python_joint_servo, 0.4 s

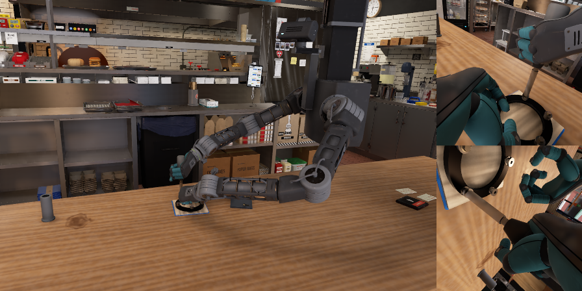R joints 60 5 -75 64 23 -29 -58, 721 111 136, 96 -2 -27, -9 92 -38, 0, tips 37 65 102, 20 36 71, 5 37 70, -9 33 66. L joints 35 43 -43 77 100 -45 -2, 602 194 59, -18 -68 -71, -97 25 0, 6, tips 18 -32 106, 18 -62 108, 6 -43 74, -10 -40 66. Torso joints 324. Base. Camera 564 1396 623, -5 -96 -27, -100 4 3
right.servo_j([1.048, 0.093, -1.314, 1.110, 0.402, -0.505, -1.018])
right.gripper.move(0.000)
right.move_thumb(0.037, 0.065, 0.102)
right.move_index(0.020, 0.036, 0.071)
right.move_middle(0.005, 0.037, 0.070)
right.move_ring(-0.009, 0.033, 0.066)
left.servo_j([0.604, 0.753, -0.754, 1.337, 1.742, -0.788, -0.027])
left.gripper.move(0.006)
left.move_thumb(0.018, -0.032, 0.106)
left.move_index(0.018, -0.062, 0.108)
left.move_middle(0.006, -0.043, 0.074)
left.move_ring(-0.010, -0.040, 0.066)
torso.move(0.324)
base.move(0.000, 0.000, 0.000)

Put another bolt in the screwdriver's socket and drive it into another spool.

right.servo_j([1.031, 0.093, -1.310, 1.109, 0.367, -0.498, -1.005])
right.move_thumb(0.034, 0.074, 0.097)
right.move_index(0.021, 0.045, 0.053)
right.move_middle(0.007, 0.043, 0.050)
right.move_ring(-0.009, 0.042, 0.046)
left.servo_j([0.602, 0.755, -0.754, 1.341, 1.742, -0.787, -0.024])
left.move_thumb(0.018, -0.032, 0.107)
left.move_ring(-0.010, -0.040, 0.065)
